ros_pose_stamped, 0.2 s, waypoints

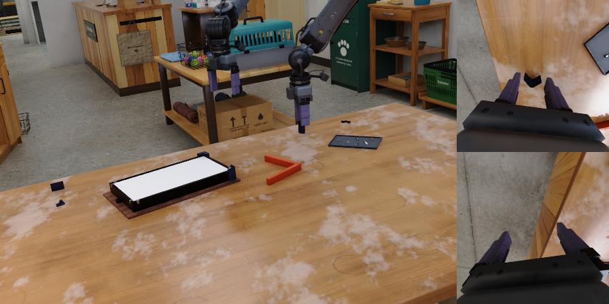R 157 -185 151, 0 0 -100, -42 91 0, 94. L -40 0 46, -1 0 -100, 23 97 0, 50. Base. Camera 800 1498 583, -33 -88 -35, -92 38 -10
right_pose: {position: {x: 0.1574, y: -0.1853, z: 0.1514}, orientation: {x: 0.215, y: -0.977, z: 0.002, w: 0.001}}
right_gripper: {position: 0.0940}
left_pose: {position: {x: -0.0397, y: -0.0001, z: 0.0457}, orientation: {x: -0.117, y: -0.993, z: 0.002, w: 0.004}}
left_gripper: {position: 0.0498}
base: {forward: 0.0000, left: 0.0000, turn_left: 0.000}

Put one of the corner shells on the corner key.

right_pose: {position: {x: 0.1575, y: -0.1853, z: 0.1514}, orientation: {x: 0.215, y: -0.977, z: 0.002, w: 0.001}}
left_pose: {position: {x: -0.0390, y: -0.0004, z: 0.0435}, orientation: {x: -0.117, y: -0.993, z: 0.002, w: 0.004}}
left_gripper: {position: 0.0468}
